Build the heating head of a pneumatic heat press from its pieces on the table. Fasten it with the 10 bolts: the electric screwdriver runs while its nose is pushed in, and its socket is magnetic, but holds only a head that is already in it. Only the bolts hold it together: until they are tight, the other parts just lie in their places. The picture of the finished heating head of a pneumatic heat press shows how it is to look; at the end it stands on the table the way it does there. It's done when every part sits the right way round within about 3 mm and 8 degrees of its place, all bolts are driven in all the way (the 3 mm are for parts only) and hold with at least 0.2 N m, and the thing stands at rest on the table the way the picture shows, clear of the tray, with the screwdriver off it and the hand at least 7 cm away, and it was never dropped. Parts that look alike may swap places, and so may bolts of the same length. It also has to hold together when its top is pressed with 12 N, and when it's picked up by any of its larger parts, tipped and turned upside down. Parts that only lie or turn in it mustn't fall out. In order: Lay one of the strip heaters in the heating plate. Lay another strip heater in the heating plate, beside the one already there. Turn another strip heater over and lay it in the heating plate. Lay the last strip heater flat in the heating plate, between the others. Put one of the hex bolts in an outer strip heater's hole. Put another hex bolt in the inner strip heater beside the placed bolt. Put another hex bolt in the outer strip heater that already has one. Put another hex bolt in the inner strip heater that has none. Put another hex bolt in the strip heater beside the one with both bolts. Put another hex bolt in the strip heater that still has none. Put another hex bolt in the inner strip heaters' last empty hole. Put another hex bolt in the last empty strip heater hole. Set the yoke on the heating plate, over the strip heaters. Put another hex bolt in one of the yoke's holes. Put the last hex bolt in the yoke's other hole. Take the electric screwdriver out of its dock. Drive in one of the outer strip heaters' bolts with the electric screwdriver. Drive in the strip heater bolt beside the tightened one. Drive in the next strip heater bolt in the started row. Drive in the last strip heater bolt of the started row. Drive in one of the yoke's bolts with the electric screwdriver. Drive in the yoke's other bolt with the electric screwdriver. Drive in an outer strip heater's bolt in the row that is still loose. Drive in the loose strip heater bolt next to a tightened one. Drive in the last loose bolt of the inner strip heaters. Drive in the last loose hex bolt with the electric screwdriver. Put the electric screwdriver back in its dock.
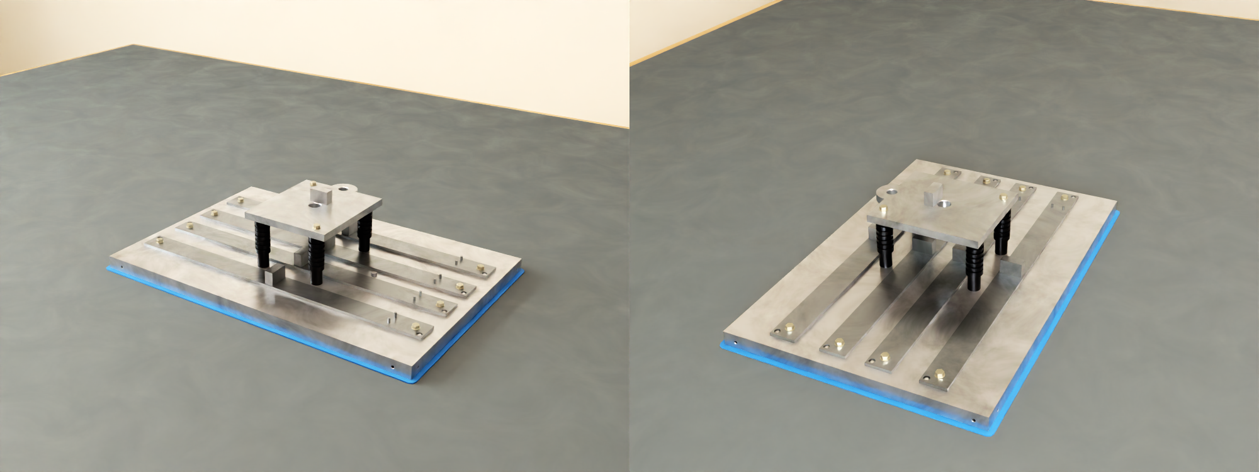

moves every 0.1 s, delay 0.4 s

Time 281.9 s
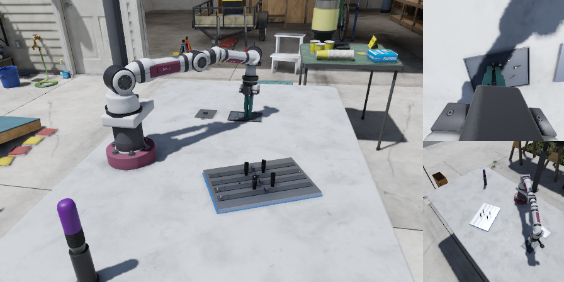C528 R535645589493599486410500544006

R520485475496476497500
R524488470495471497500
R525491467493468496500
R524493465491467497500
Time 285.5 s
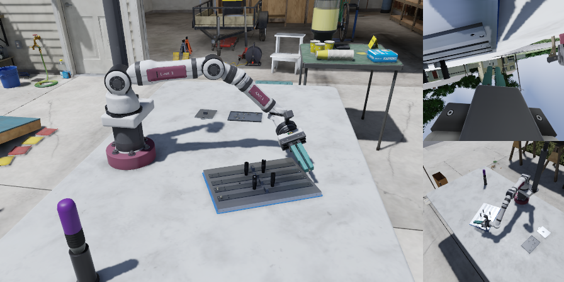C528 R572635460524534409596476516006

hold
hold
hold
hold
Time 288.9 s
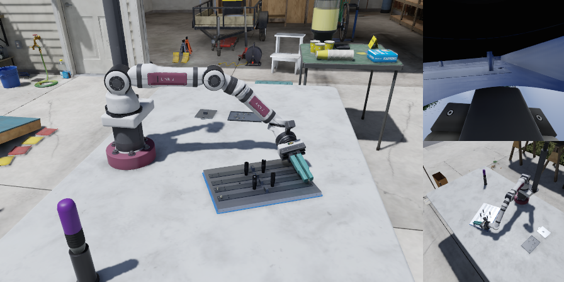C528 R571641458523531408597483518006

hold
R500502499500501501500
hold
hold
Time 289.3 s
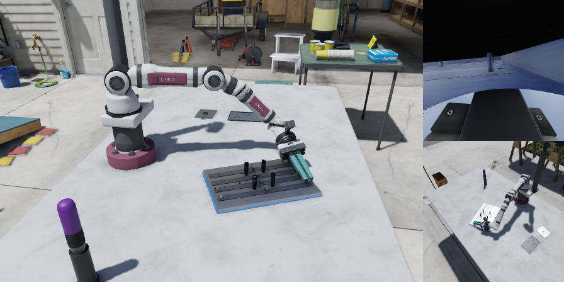C528 R571641458523531408597483518006

R500500500
hold
hold
R499500499
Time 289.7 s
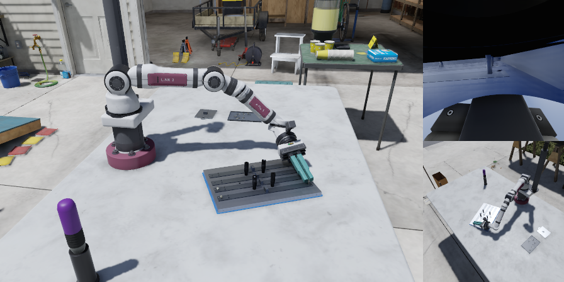C528 R572642458522531408597484518006

hold
R500501499
R500501500
hold
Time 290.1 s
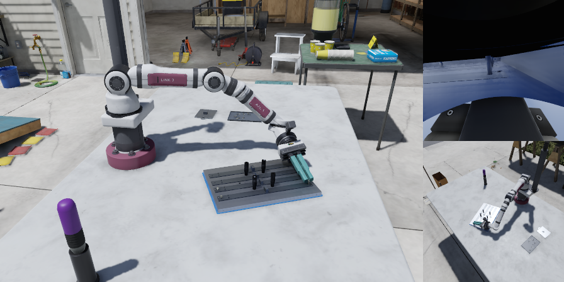C528 R572642458522531408597484518006

hold
hold
hold
hold
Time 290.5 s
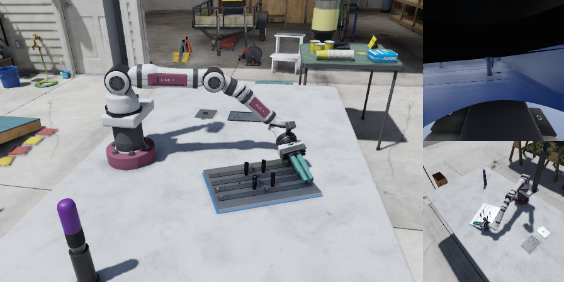C528 R572642458522531408597484518006

hold
hold
hold
hold
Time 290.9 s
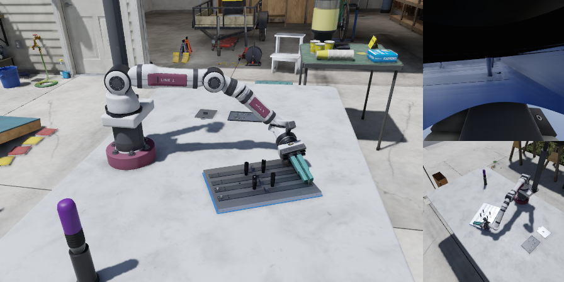C528 R572642458522531408597484518006

R500501500
R500502499
R500502499
R500502499500500500514
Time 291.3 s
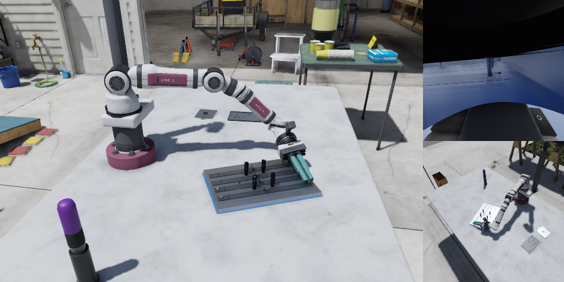C528 R572642458522531408597484518006

R500502499500500500508
hold
hold
hold
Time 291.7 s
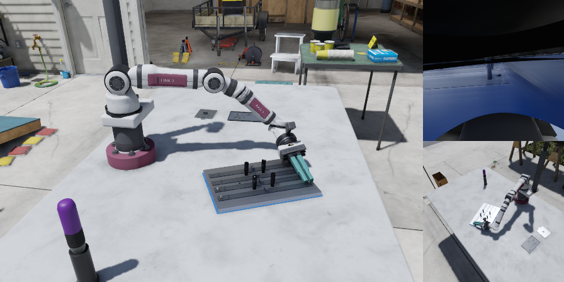C528 R572643458522531408597484518006

hold
hold
hold
hold
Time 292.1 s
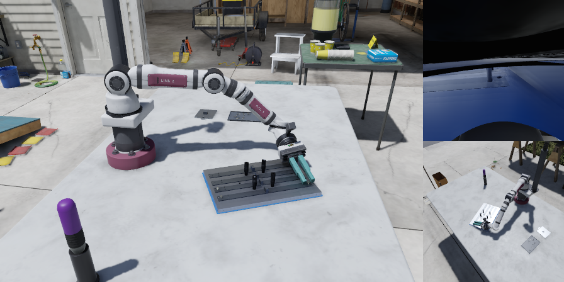C528 R572643457522531408597484518014

hold
hold
hold
hold
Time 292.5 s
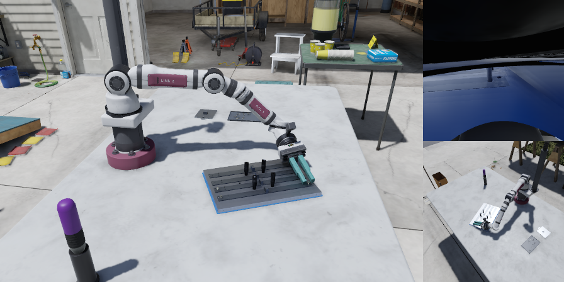C528 R572643457522531408597484518014

hold
hold
hold
hold
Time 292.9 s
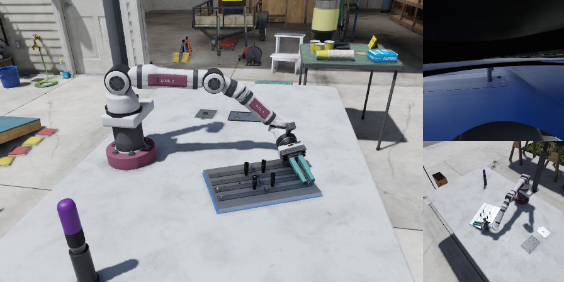C528 R572643457522531408597484518014

hold
hold
hold
hold
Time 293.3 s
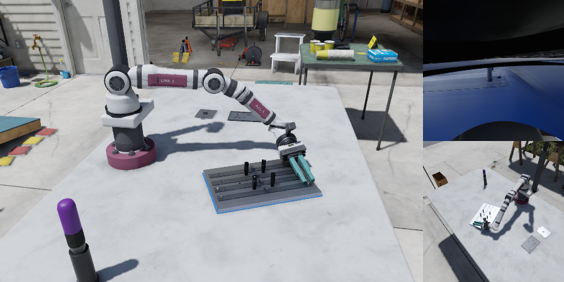C528 R572643457522531408597484518014

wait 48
R500500500
R500497500
R500493501501500499500
R501489506503501495500
R503487513505502490500
R505489522509503484500
R506492529513504479500
R507493536517506475500
